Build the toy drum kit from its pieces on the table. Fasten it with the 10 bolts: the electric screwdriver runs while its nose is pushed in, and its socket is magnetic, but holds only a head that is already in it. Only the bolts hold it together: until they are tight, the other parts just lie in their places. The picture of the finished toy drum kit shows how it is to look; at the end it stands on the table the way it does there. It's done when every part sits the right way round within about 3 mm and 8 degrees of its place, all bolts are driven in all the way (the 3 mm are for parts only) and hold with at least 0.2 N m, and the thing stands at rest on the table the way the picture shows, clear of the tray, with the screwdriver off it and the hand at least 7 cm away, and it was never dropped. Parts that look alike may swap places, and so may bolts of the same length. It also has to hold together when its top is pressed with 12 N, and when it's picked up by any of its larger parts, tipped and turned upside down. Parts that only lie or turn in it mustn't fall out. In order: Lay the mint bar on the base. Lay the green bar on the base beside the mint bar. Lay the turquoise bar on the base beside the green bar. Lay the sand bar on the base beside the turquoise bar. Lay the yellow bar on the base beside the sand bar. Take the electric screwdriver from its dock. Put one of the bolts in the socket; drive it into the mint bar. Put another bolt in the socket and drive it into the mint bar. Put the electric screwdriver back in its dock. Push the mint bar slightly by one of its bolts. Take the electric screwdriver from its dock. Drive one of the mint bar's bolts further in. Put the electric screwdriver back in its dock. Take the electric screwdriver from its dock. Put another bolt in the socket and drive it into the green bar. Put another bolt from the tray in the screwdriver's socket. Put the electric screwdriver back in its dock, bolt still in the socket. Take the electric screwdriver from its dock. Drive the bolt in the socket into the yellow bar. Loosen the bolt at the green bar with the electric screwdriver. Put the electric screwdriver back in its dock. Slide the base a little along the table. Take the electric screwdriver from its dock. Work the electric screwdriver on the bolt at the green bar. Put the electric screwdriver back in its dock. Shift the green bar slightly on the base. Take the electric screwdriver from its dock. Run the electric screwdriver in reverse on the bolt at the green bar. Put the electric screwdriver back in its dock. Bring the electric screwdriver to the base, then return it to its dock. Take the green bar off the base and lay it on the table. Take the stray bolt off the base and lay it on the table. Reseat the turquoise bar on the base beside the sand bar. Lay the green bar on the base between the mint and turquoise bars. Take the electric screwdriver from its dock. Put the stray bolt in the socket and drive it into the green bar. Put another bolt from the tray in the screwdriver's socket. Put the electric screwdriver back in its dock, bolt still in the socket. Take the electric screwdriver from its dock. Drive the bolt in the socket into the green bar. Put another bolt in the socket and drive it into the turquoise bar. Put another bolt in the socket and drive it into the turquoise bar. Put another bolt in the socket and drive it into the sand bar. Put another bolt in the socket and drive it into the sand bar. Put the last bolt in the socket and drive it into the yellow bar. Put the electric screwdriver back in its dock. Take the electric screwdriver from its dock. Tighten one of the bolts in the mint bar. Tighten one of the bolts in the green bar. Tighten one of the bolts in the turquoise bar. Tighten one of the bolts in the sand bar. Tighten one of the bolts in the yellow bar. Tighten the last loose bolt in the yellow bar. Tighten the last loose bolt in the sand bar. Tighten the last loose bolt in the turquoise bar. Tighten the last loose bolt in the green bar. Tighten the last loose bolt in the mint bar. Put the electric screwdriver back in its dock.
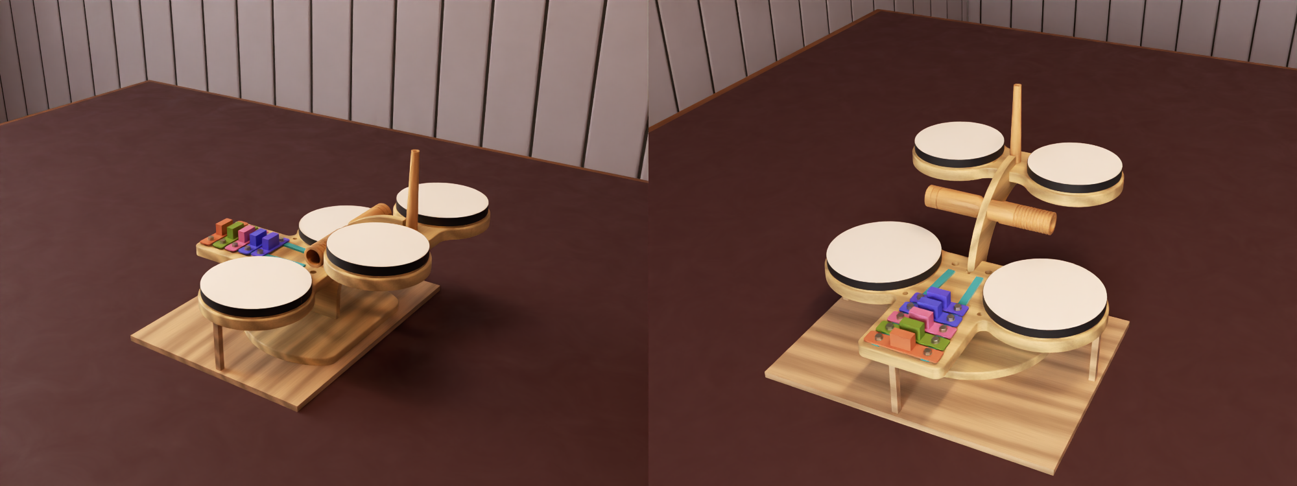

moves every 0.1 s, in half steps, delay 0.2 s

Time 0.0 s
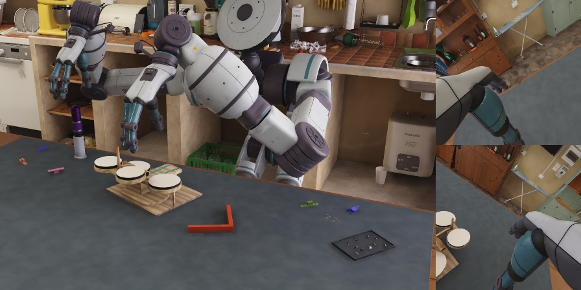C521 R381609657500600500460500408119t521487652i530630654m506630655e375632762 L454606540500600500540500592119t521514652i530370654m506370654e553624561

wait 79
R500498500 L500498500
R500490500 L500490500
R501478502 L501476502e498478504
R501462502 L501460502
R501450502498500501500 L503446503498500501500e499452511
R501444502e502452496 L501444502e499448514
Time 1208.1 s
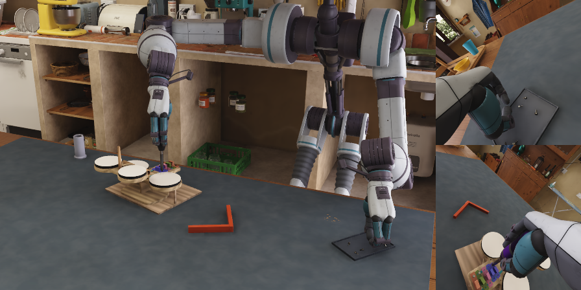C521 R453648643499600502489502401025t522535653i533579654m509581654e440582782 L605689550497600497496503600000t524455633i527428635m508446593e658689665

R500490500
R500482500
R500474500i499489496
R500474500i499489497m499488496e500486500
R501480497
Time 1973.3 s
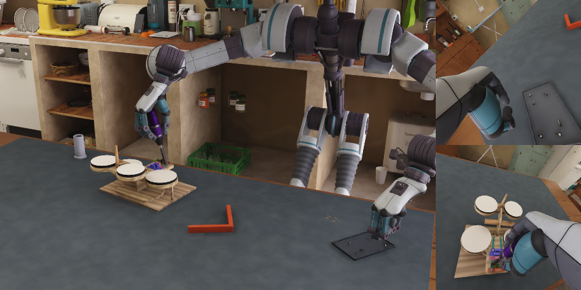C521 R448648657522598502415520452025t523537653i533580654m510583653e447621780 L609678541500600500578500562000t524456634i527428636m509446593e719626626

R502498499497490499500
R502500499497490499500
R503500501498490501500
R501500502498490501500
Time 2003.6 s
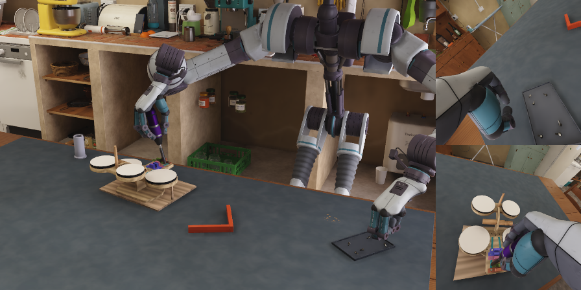C521 R447647657522598502412521458025t523537653i533580654m510583653e450632774 L609678540500600500578500562000t524456634i527428636m509446593e719626626

R503502501
R503504501
hold
R500504500
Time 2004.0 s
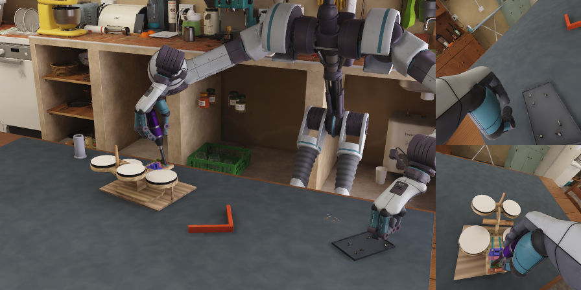C521 R448648657521598502412520458025t523537653i533580654m510583653e450632774 L609678541500600500578500562000t524456634i527428636m509446593e719626626

hold
R500502500
hold
hold
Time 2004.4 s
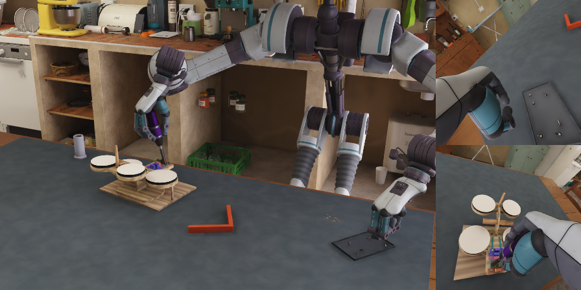C521 R447648657522598502412520458024t523537653i533580654m510583653e450632774 L609678541500600500578500563000t524456634i527428636m509446593e719626626

hold
Ri498491497
hold
Re511526491
R502500499
hold
Ri499492498
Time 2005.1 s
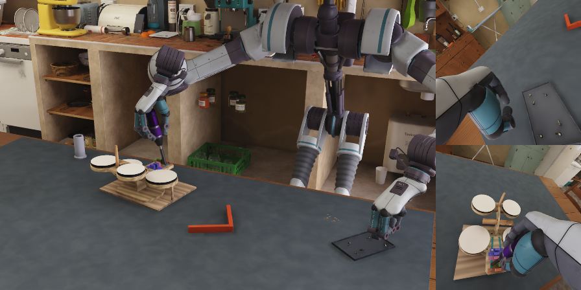C521 R448648657522598502412521458024t523537653i533580654m510583653e452635773 L609678541500600500578500562000t524456634i527428636m509446593e719626626

hold
hold
hold
hold
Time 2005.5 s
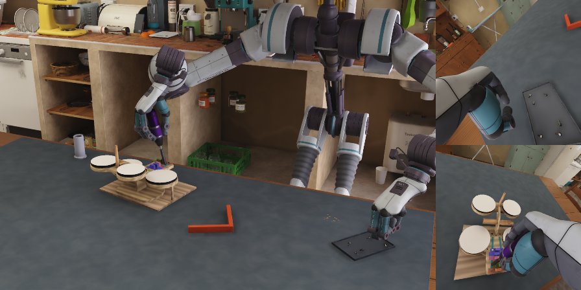C521 R448648657522598502412521458025t523537653i533580654m510583653e452635773 L609678541500600500578500562000t524456634i527428636m509446593e719626626

hold
hold
hold
hold
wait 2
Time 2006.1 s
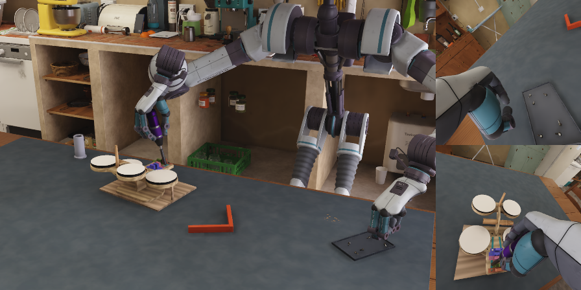C521 R448648657522598502412521458025t523537653i533580654m510583653e452635773 L609678541500600500578500563000t524456634i527428636m509446593e719626626

hold
hold
hold
hold
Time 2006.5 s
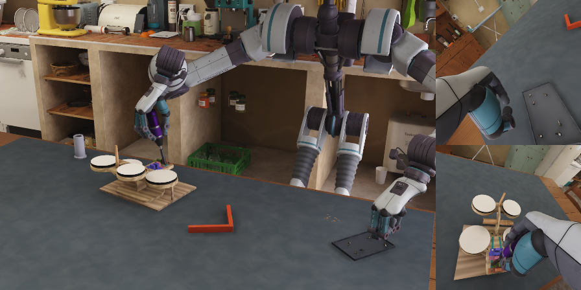C521 R448648657522598502412521458025t523537653i533580654m510583653e452635773 L609678541500600500578500562000t524456634i527428636m509446593e719626626

hold
hold
hold
R500500500497496499500
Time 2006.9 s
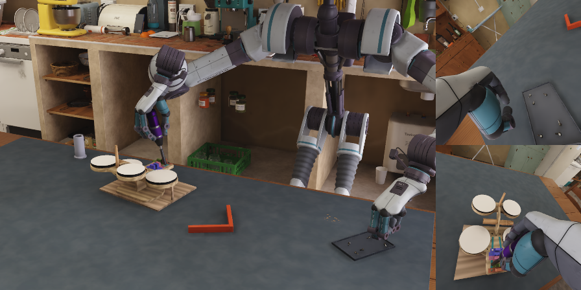C521 R448648657522598502412521458025t523537653i533580654m510583653e452635773 L609678541500600500578500562000t524456634i527428636m509446593e719626626

R501500502496484500500
R499498503494474499500t501526491
R499498503494472499500
R501498502493472500500
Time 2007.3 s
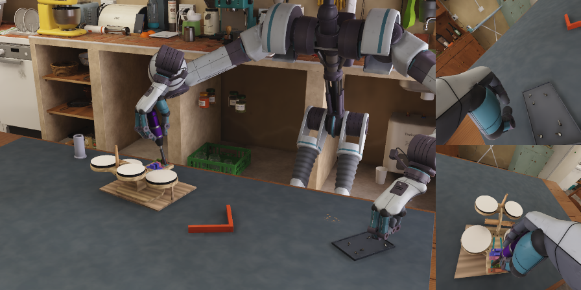C521 R448648657521598503417520448025t524537653i533580654m510583653e451634776 L609678541500600500578500562000t524456634i527428636m509446593e719626626

R501496502493470500500t500526491
R498496501493470500500
R498496501493472500500
R500494500493472500500
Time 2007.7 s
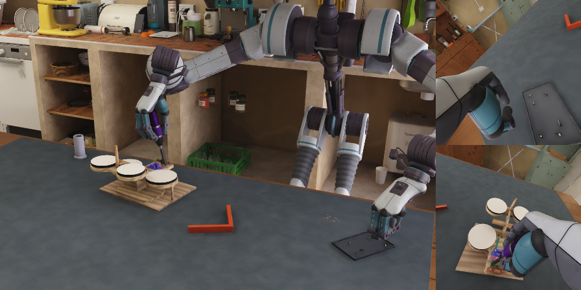C521 R448648657521598503431517429025t524537653i533580654m510583653e451632782 L609678540500600500578500562000t524456634i527428636m509446593e719626626

R498494501492470498500
R498494501492470498500
R499492503493472500500
R499492503493472500500
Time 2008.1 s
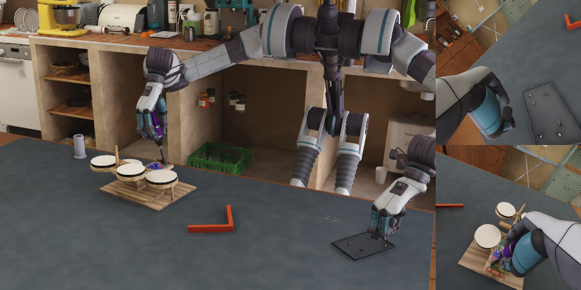C521 R448648657521598502446514417025t524537653i533580654m510583653e452631786 L609678540500600500578500562000t524456634i527428636m509446593e719626626

R499492503493472500500
R501494502493470500500
R500494500493470500500t499526491
R498494501494472499500
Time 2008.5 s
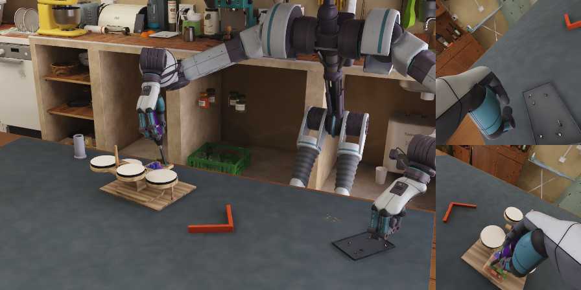C521 R448648658520598502465509407025t524537653i533580654m510583653e452630789 L609678540500600500578500562000t524456634i527428636m509446593e719626626

R498496501494472499500
R501496502493470500500
R501496502493470500500
R499494503494470499500
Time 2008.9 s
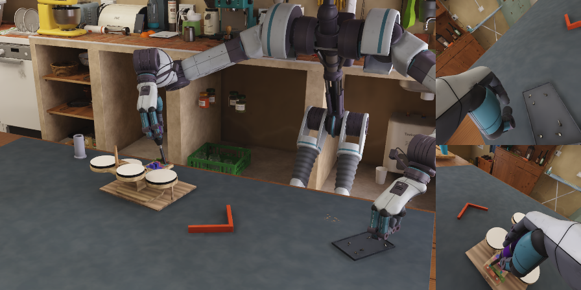C521 R447648658520598502485505401025t523537653i533580654m510583653e452631789 L609678540500600500578500563000t524456634i527428636m509446593e719626626

R498494504494472499500
R499494503493472500500
R499494503493472500500
R499494503494470499500
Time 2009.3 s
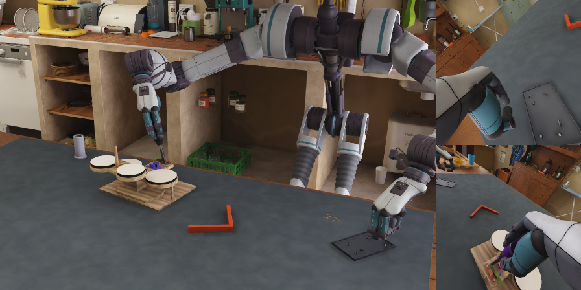C521 R447648658520598501506500400025t523537653i533580654m510583653e453632788 L609678540500600500578500562000t524456634i527428636m509446593e719626626

R498494501496470500500
R500496500496470500500
R501496502494472499500
R499496503494472499500
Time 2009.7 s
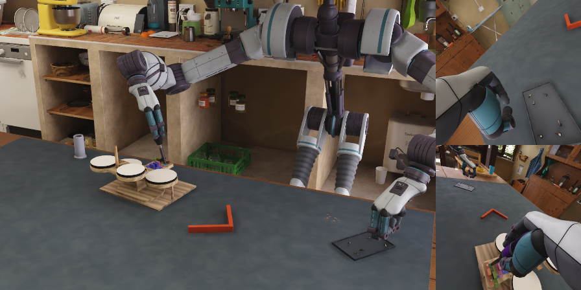C521 R447647658519598501530495405025t523537653i533580654m510583653e453634784 L609678540500600500578500563000t524456634i527428636m509446593e719626626

R497494502493470500500
R498494501493470500500
R500496500496470500500
R500496500496472500500
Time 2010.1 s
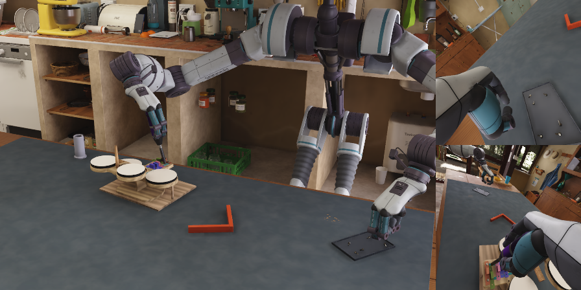C521 R447647659520598500547490412025t523537653i533580654m510583653e453636779 L609678540500600500578500563000t524456634i527428636m509446593e719626626

R498494501496472500500
R498494501493470500500
R500496500493470500500
R501496502496476500500
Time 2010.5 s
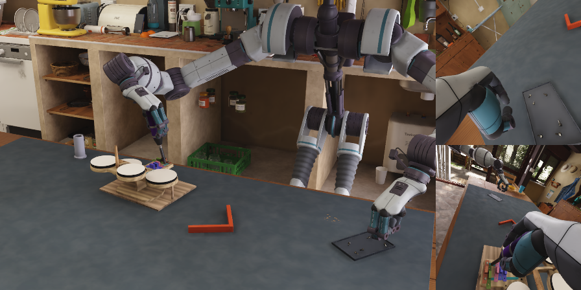C521 R447647659519598499567486427025t523537653i533580654m510583653e452636773 L609678540500600500578500563000t524456634i527428636m509446593e719626626

Rt499526491
R501492502500496500500
hold
hold
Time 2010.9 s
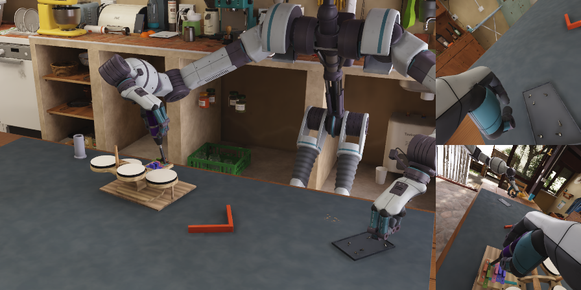C521 R447647659519598500573485433025t523537653i533580654m510583653e452637770 L609678540500600500578500563000t524456634i527428636m509446593e719626626

R500496500
R500498500
R502502499
R503504501
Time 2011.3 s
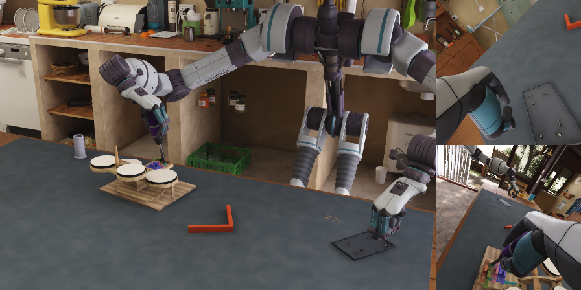C521 R447648659519598500572485433025t523537653i533580654m510583653e452637770 L609678540500600500578500562000t524456634i527428636m509446593e719626626

R503504501
R501504502
hold
R500502500
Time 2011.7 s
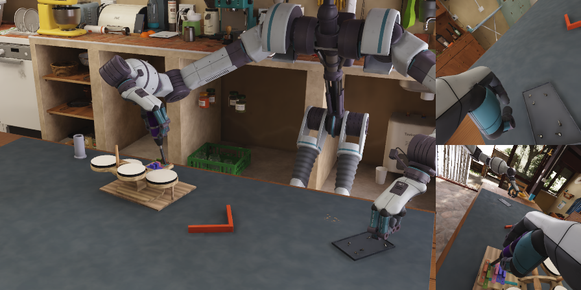C521 R447648659519598500572485433024t523537653i533580654m510583653e452637770 L609678541500600500578500562000t524456634i527428636m509446593e719626626

hold
R500500500
hold
hold
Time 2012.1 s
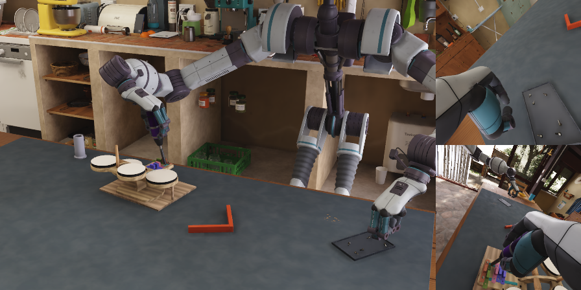C521 R447648659519598500572486433025t523537653i533580654m510583653e452637770 L609678541500600500578500563000t524456634i527428636m509446593e719626626

hold
hold
hold
hold
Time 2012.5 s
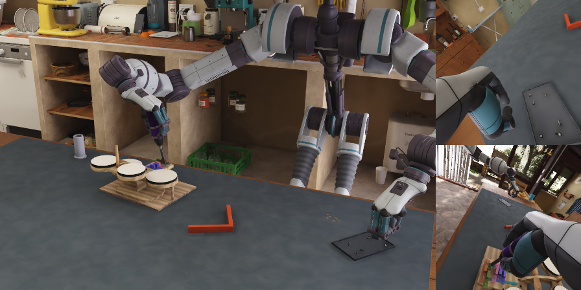C521 R447648659519598500572485433025t523537653i533580654m510583653e452637770 L609678541500600500578500562000t524456634i527428636m509446593e719626626

Re504510495
hold
hold
hold
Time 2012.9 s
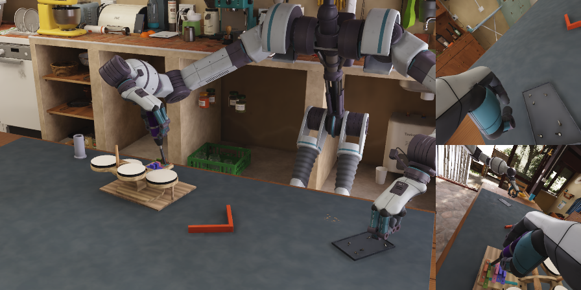C521 R447648659520598500572485433024t522537653i533580654m510583653e453638769 L609678541500600500578500562000t524456634i527428636m509446593e719626626

hold
hold
hold
hold
hold
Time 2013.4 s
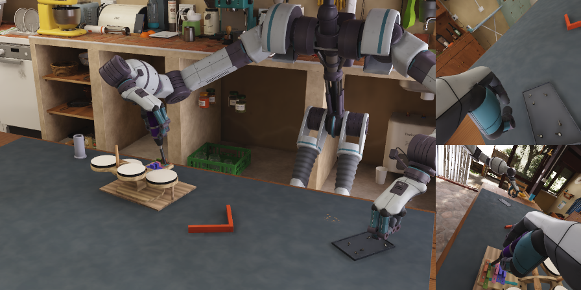C521 R447648659519598500572485433024t522537653i533580654m510583653e453638769 L609678541500600500578500563000t524456634i527428636m509446593e719626626

hold
Rt500526491
hold
hold
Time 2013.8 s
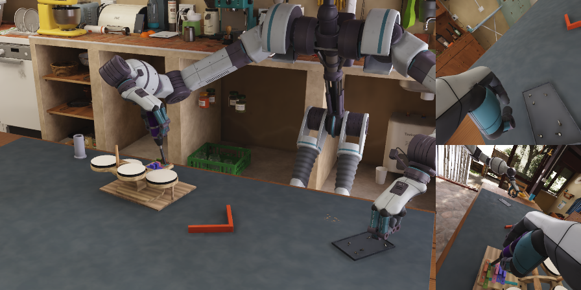C521 R447648659519598500572485433025t523537653i533580654m510583653e453638769 L609678541500600500578500563000t524456634i527428636m509446593e719626626

hold
hold
hold
hold
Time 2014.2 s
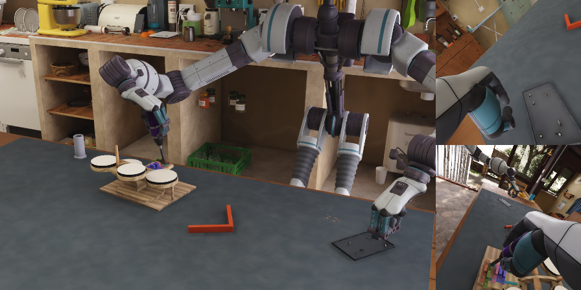C521 R447648659519598500572485433025t523537653i533580654m510583653e453638769 L609678541500600500578500562000t524456634i527428636m509446593e719626626

hold
hold
hold
hold
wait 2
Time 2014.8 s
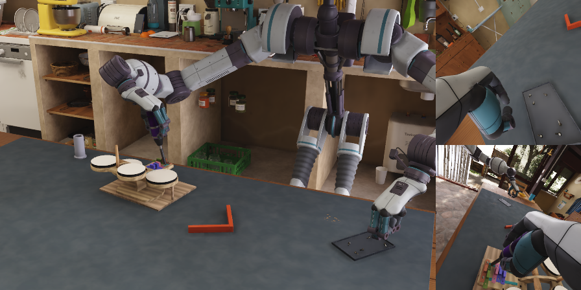C521 R447648659519598500572485433025t523537653i533580654m510583653e453638769 L609678541500600500578500562000t524456634i527428636m509446593e719626626

hold
hold
hold
hold
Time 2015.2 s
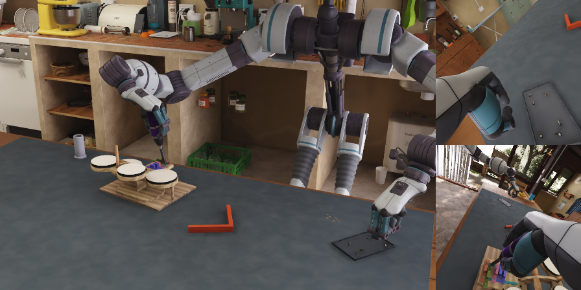C521 R447648659519598500572485433025t523537653i533580654m510583653e453638769 L609678541500600500578500562000t524456634i527428636m509446593e719626626

hold
hold
hold
hold
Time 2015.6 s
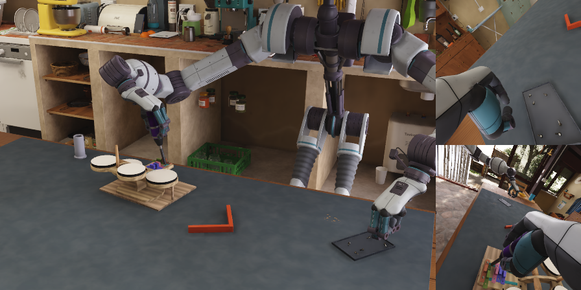C521 R447648659519598500572485433025t523537653i533580654m510583653e453638769 L609678541500600500578500562000t524456634i527428636m509446593e719626626

hold
hold
hold
hold
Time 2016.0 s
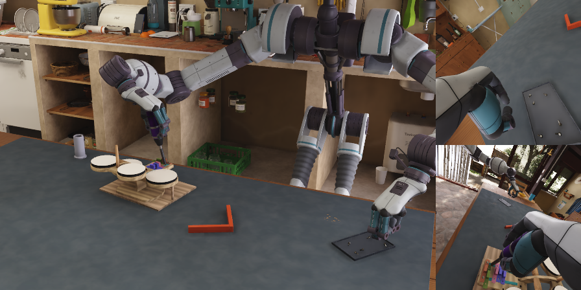C521 R447648659519598500572485433025t523537653i533580654m510583653e453638769 L609678541500600500578500562000t524456634i527428636m509446593e719626626

hold
hold
hold
hold
hold
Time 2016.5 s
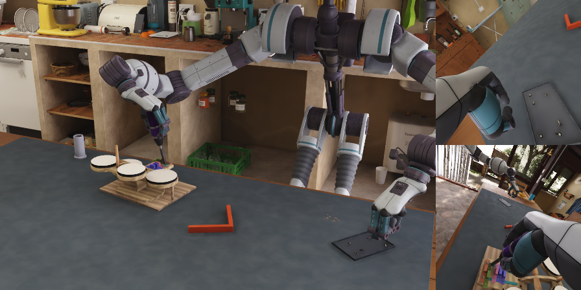C521 R447648659519598500572485433025t523537653i533580654m510583653e453638769 L609678541500600500578500562000t524456634i527428636m509446593e719626626

hold
hold
Rt501526491
hold
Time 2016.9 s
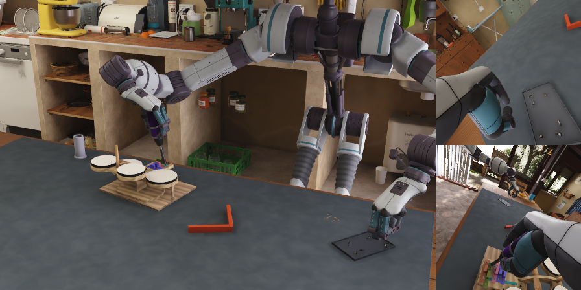C521 R447648659519598500572485433025t523537653i533580654m510583653e453638769 L609678541500600500578500562000t524456634i527428636m509446593e719626626

hold
hold
hold
hold
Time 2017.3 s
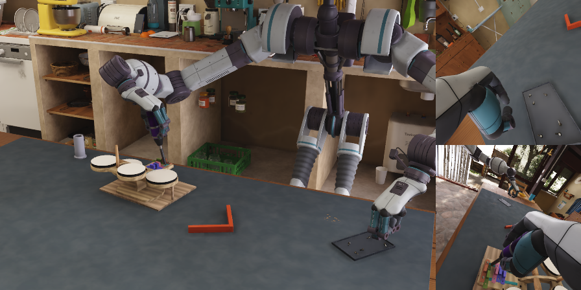C521 R447648659519598500572485433024t523537653i533580654m510583653e453638769 L609678541500600500578500562000t524456634i527428636m509446593e719626626

R500498500
hold
R500496500502506499500
R500496500503510501500
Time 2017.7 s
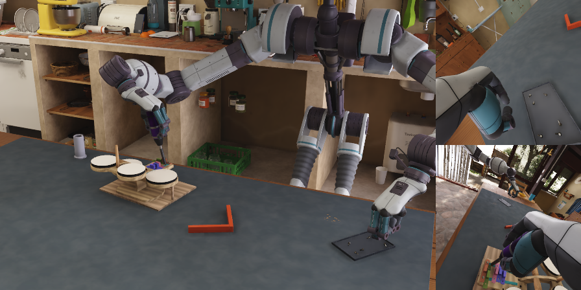C521 R447648659519598500573486433025t523537653i533580654m510583653e453638769 L609678541500600500578500563000t524456634i527428636m509446593e719626626

R498496501500502500500
R498494501497492499500
R500494500498498501500
R499494498503510501500
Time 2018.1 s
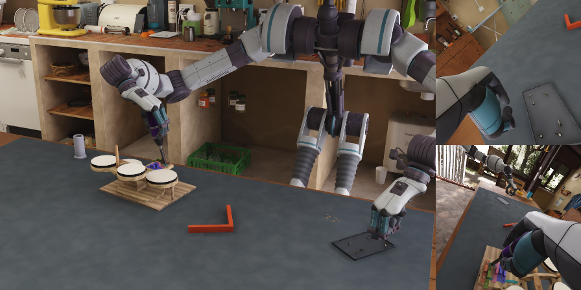C521 R447648659520598500571486431025t523537653i533580654m510583653e453638770 L609678541500600500578500563000t524456634i527428636m509446593e719626626

R500494500501504502500
R499494503497490499500
R501494502500496500500
R500496500503510501500
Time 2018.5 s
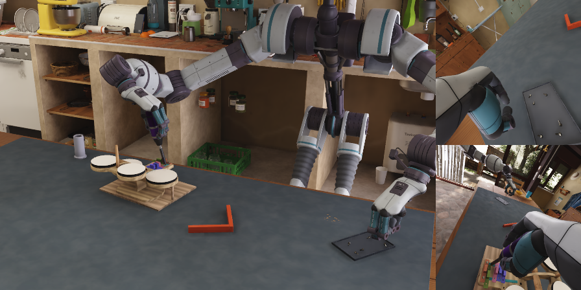C521 R447647659519598500570486430025t523537653i533580654m510583653e453638770 L609678541500600500578500562000t524456634i527428636m509446593e719626626

R500496500500506500500
R499496503497494499500
R500496500500496500500
R500496500503508501500
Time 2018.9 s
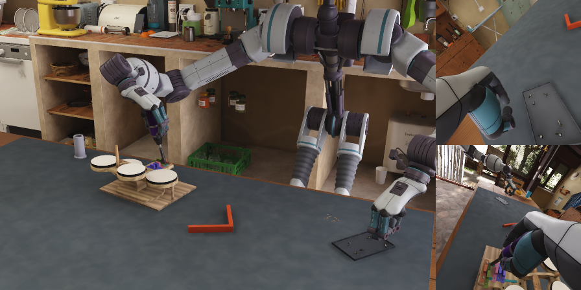C521 R447647659520598500571486431025t523537653i533580654m510583653e453638770 L609678541500600500578500563000t524456634i527428636m509446593e719626626

R500496500502506499500
R501496502500498500500
R500496500498496501500
hold
